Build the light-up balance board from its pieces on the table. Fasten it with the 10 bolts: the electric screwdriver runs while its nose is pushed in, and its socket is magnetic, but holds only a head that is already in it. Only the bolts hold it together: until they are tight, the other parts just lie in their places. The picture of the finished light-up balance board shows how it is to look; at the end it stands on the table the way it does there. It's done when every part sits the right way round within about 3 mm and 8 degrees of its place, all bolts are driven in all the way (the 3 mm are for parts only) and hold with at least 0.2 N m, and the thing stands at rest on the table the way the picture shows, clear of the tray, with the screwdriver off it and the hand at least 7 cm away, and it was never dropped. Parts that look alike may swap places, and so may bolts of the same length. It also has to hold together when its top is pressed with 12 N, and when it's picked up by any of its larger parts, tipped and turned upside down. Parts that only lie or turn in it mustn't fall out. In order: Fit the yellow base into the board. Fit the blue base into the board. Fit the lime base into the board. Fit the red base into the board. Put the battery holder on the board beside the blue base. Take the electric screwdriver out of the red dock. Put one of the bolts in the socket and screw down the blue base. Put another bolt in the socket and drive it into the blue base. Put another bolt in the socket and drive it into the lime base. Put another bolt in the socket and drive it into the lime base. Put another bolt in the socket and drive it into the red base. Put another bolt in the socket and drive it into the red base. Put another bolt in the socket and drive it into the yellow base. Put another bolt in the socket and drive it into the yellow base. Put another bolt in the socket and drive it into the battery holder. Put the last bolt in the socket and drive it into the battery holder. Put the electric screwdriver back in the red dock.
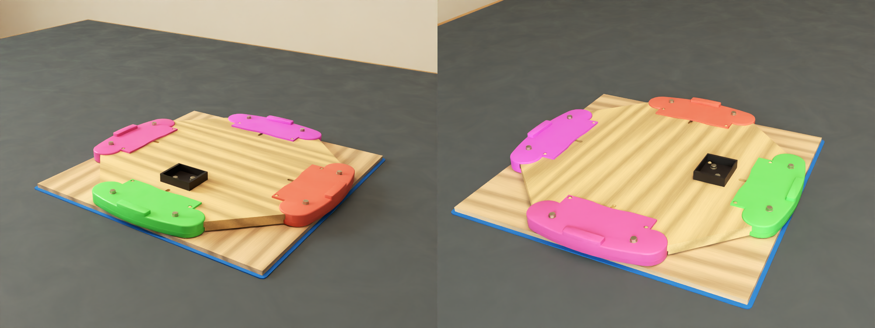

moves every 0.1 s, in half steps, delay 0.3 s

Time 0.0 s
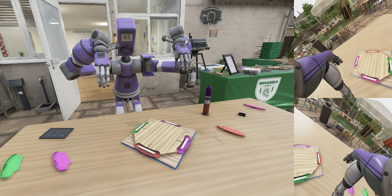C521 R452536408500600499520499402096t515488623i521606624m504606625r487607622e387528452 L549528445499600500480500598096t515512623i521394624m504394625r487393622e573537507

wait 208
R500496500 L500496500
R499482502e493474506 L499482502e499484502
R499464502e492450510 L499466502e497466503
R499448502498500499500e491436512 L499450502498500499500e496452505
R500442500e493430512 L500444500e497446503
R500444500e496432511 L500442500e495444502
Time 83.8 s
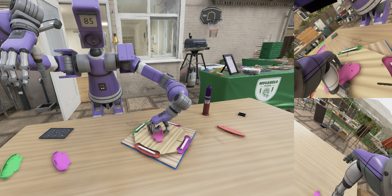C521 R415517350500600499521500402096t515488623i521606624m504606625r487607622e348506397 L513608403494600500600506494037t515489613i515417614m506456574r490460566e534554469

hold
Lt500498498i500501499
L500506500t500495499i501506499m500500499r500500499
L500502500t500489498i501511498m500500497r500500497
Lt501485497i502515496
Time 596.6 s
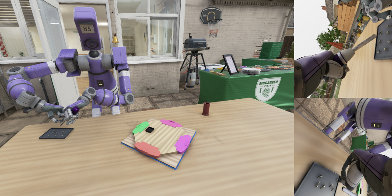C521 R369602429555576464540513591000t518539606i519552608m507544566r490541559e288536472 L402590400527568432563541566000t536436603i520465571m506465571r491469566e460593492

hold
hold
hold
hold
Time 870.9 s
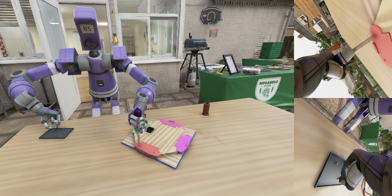C521 R362606417541572443552532579000t518539606i519549607m506544566r490542559e287542476 L498575366559508420581497559000t535437602i520464570m505465569r490468563e505565491

hold
hold
Lm500490488
hold
hold
hold
hold
hold
hold
hold
Lr498488491
hold
hold
hold
hold
hold
Lr499488490
hold
hold
Lr500488490
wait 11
Lr499488491
hold
hold
hold
hold
Lm499490488
hold
Lr498489490
Lm500490488
hold
hold
hold
Li502492487
Lm501490488r500488490
hold
hold
hold
hold
hold
hold
Li502493486
hold
hold
hold
hold
Li501492487
Lm500490488
hold
hold
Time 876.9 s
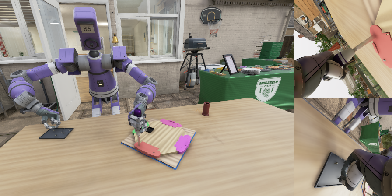C521 R362606417541572443552532579000t518539606i519549607m506544566r490542559e287542476 L498575366559508419581497559000t535437602i520464570m506465569r491468563e505565491

L497510501r498488491
L499506502
L499502502
L497496501
L497490501
L497482501
Rt500502499i500500499m500500501 L497468501
R502500501503498503500t500498500i499505500m500499503r500499503 L494462504501500503500r499489490
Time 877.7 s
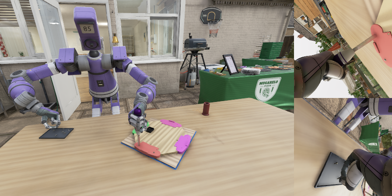C521 R362607417540572444552532579000t518539606i519549607m506544566r490542559e287542476 L498575366559508420581497559000t535437602i520464570m506465569r490468563e505564491

R514500497511490511500t500494500i499511500m500500505r500499506 L477470515504504512500
R530498494525480520500t500492501i498511501 L457484529505506521500
R544496491534474530500i499508501m500501504r500499504 L441500544506508530500
R551496489540468536500e596526391 L431512553508508535500
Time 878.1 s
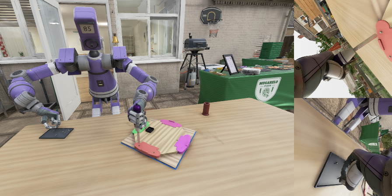C521 R362607417540574445551532580000t517539606i519552607m506543568r490541561e288544474 L497569366559508419581497559000t535437602i520464570m506465569r491468563e508560491

R559498486542464541500t500499500m500500502 L424516559509510540500m499490488
R563498485545460545500 L419518563510510542500r500488490
R558502488542464541500m500500501 L419518562508510541500
R548508492534472534500 L423518558509510540500
